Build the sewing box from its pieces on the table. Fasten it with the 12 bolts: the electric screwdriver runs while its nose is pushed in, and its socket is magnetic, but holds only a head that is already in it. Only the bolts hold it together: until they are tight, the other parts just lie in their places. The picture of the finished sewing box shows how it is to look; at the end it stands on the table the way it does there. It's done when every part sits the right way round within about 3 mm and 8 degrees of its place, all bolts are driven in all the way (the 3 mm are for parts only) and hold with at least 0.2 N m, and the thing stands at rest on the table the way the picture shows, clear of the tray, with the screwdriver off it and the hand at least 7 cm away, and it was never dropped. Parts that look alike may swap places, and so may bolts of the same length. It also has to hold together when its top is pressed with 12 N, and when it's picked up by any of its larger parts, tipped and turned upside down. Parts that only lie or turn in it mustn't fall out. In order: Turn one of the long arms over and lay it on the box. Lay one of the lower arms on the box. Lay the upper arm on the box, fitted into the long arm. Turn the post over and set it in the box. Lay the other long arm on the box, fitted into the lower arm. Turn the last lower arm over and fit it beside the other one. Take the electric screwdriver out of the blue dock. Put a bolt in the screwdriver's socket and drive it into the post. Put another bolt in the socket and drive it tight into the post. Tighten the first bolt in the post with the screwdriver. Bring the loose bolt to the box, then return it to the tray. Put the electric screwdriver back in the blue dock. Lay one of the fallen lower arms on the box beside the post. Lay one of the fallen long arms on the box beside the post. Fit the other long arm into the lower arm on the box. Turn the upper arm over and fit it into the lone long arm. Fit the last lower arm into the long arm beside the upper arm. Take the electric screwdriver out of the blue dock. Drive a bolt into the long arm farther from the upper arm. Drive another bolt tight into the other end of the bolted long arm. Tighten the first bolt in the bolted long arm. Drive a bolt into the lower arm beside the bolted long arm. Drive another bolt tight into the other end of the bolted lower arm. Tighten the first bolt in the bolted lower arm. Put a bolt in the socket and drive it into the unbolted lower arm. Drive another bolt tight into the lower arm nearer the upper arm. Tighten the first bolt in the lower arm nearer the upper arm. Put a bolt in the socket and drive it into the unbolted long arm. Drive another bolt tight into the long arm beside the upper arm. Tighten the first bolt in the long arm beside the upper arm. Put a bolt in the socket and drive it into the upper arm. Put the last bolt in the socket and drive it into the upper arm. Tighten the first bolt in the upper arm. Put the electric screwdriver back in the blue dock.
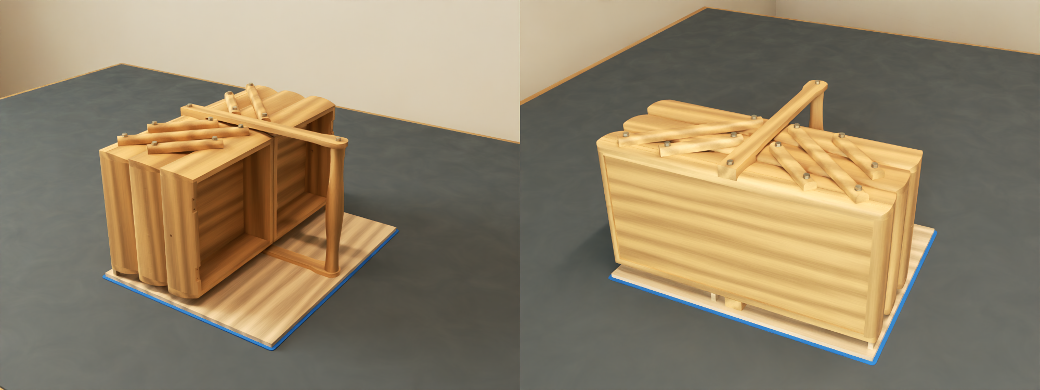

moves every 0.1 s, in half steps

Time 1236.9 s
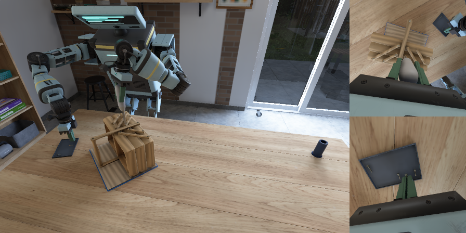C533 R358673455500600500486500599002e315580507 L439600438480597485440499580033e506594469

L501500501
hold
L500500500
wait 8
L500504500
L500508500
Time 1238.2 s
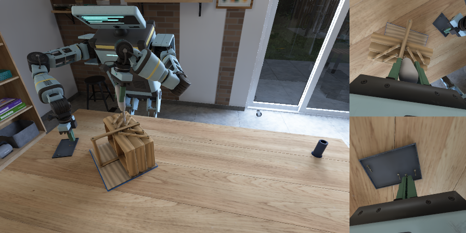C533 R358673455500600500486500599002e315580507 L439600438480597485440500580033e506594469

L500510500
L500508500
L500508500
L500510500
hold
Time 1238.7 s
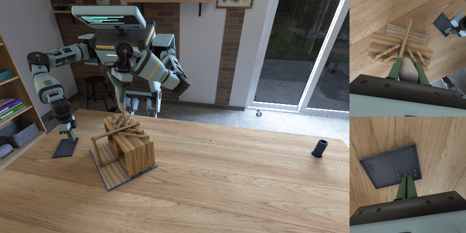C533 R358673455500600500486500599002e315580507 L439601438480597485440500580033e507595469

hold
L500510500
hold
hold
L500510500
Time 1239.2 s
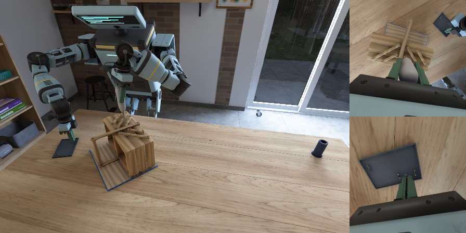C533 R358673455500600500486500599002e315580507 L439601438480597484440500580033e507595469

hold
hold
L500510497
hold
L500510500
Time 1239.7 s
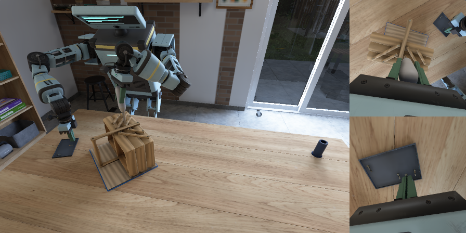C533 R358673455500600500486500599002e315580507 L439602438480597485440500580033e507595469

hold
hold
hold
hold
hold
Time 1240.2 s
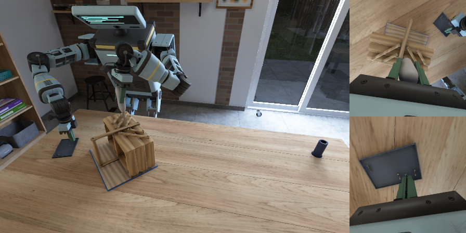C533 R358673455500600500486500599002e315580507 L439602438480597484440500580033e507595469

L500510500
hold
hold
L500512497
hold
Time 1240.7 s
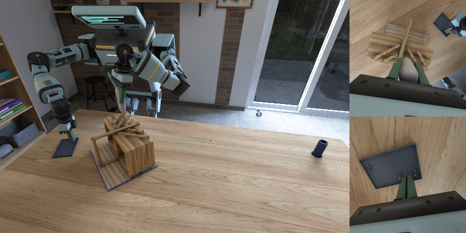C533 R358673455500600500486500599002e315580507 L439602438480597485440500580033e507596470

L500510500
L500510500
hold
L500512500
hold
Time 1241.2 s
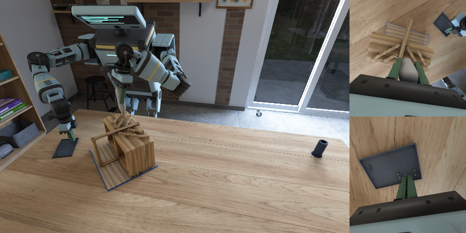C533 R358673455500600500486500599002e315580507 L439602438480597484440500580033e507596470

hold
hold
hold
hold
hold
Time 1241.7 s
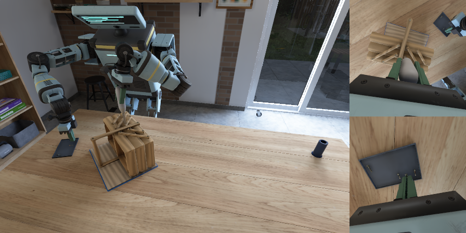C533 R358673455500600500486500599002e315580507 L439602438480597484440500580033e507596470

hold
L501512499
hold
hold
hold
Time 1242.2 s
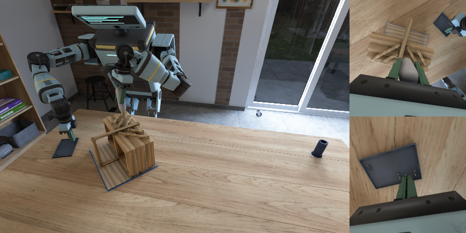C533 R358673455500600500486500599002e315580507 L439603438480597484440500580033e507596470

hold
hold
L499512499
hold
hold
